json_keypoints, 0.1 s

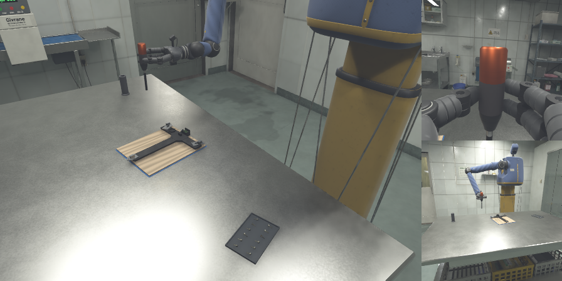R 598 -666 300, 100 -5 0, -5 -100 0, 29, tips 0 -27 176, 15 24 178, -15 25 178. Base. Camera 1064 523 669, -48 -69 -54, -82 57 0
{"arm": {"points": [478.1, -659.2, 300.8, 599.3, -641.4, 300.3, 596.6, -690.2, 300.3], "thumb": [0.0, -26.9, 175.7], "index": [15.2, 24.3, 177.7], "middle": [-15.2, 24.6, 178.0]}, "base": [0.0, 0.0, 0.000]}

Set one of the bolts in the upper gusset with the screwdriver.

{"arm": {"points": [478.0, -660.1, 300.6, 598.8, -649.4, 300.1, 596.9, -683.8, 300.0], "thumb": [0.0, -7.9, 168.4], "index": [15.2, 8.6, 172.4], "middle": [-15.2, 7.4, 171.9]}, "base": [0.0, 0.1, 0.000]}
